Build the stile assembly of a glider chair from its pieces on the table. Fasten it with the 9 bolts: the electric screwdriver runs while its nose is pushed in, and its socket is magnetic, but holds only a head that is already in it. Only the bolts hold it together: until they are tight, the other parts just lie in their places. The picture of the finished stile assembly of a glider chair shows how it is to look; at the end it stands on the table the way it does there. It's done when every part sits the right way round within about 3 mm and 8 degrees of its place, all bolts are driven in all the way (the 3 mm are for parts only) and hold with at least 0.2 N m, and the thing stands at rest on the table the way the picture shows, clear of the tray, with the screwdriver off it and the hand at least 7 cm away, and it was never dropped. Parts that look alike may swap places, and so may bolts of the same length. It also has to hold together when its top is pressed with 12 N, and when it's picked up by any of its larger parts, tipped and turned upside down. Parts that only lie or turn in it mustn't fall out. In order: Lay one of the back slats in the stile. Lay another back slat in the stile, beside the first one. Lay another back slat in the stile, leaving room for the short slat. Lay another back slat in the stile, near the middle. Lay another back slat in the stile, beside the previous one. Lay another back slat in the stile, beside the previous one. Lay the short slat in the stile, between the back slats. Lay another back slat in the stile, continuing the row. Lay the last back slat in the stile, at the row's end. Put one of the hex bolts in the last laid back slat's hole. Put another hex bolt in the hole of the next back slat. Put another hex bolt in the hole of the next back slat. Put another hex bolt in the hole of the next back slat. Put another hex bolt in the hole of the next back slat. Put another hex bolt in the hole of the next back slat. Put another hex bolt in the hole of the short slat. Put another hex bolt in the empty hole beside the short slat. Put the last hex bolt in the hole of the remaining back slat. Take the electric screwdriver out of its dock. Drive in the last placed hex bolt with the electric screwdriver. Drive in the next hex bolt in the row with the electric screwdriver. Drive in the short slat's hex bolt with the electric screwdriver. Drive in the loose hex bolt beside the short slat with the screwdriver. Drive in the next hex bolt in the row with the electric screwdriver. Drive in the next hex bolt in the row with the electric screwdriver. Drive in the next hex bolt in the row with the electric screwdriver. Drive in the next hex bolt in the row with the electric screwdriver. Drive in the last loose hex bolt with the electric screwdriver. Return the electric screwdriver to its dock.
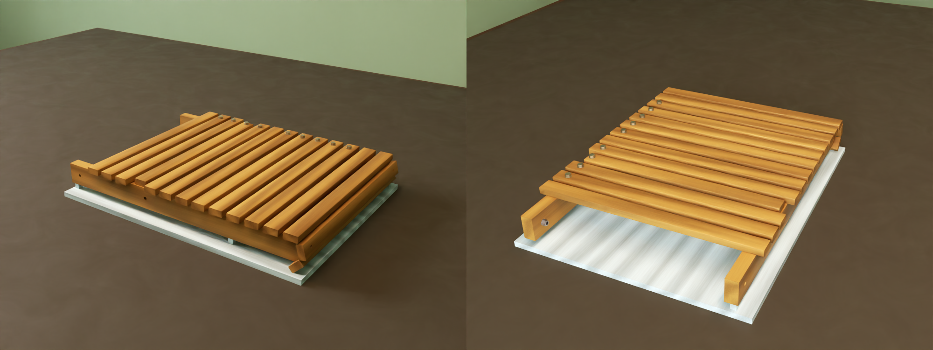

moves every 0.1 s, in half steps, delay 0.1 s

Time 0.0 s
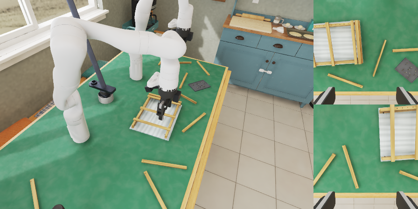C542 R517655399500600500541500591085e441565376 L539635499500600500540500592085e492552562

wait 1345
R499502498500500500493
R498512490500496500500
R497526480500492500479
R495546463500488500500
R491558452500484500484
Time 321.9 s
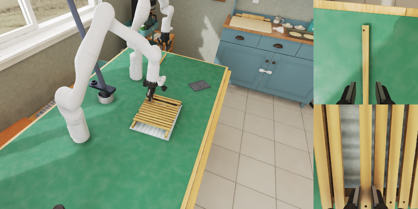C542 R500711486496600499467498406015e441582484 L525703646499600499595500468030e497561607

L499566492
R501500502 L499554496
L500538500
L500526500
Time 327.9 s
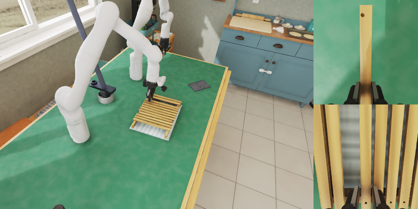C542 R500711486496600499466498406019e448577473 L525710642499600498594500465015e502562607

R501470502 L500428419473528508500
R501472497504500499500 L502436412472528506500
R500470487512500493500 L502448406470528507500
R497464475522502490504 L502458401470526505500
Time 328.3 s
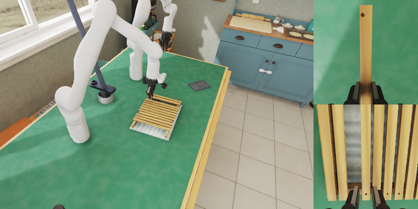C542 R500705486496600500466499406019e445574471 L525692625492598481585497447015e496557599

R497454467533502486500 L503466397470526505500
R496448465537502484500e480434369 L504470394469526503500
R496448465535502485497 L499468392468526501500
R495452470533502486500e479460384 L496466391470524498500
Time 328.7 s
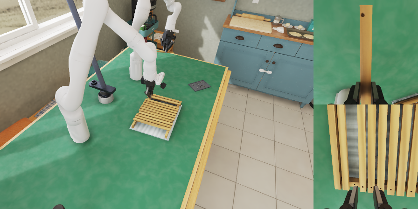C542 R499696480506598520466521408023e441562451 L526684604484592464574487434015e496556596

R497458469529504487500e481470396 L498466390470522498500
R497462474527502488508 L501470393470522498500
R497464475526502490500e484486421 L502470399469522496500
R500466477524502491500 L498472401468520495500
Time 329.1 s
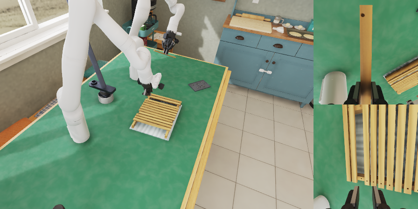C542 R498687474515590540468543416021e437555430 L525677582477583449562472426015e496555593

R500464477524502491500e485492435 L498472401468518495500
R498466477524500491500 L500472400470516494500
R499464475524500489500e487496447 L500472402470516494500e514506510
R500464477526500490504 L498472403470516494500
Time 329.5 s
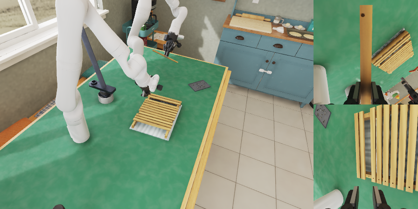C542 R498680469522581555471559425021e433553417 L525671561472572437550455426015e498556593

R499462473528502490500e497502450 L501472404469516492500
R498460471532502488500 L503472403469514490500
R497456469534502488497 L502472401467514491500
R498452467538502486500 L503472397467514491500
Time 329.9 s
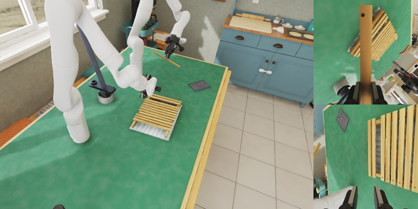C542 R498672463529567568476574438025e430553407 L525666541467560427538437432015e502557594

R497450463539500486500 L503470392466512489500
R498446460541500485500 L504470390464510488500
R496442461541500485500 L503468390464510488500e552528515
R498440458543500484500 L501466393465508487500
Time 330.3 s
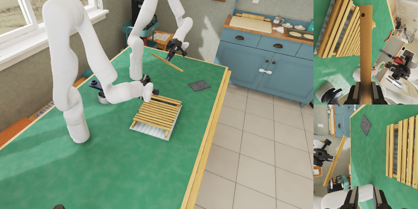C542 R497661456536544582484590459022e434555397 L526660519463544418526420445015e511561596

R498438458547500483500 L498466396465506487500
R498436460551500481504 L501468397464506488500
R500448477542500487500 L501468397464504488500
R505470502525498493500 L503466397465504487500
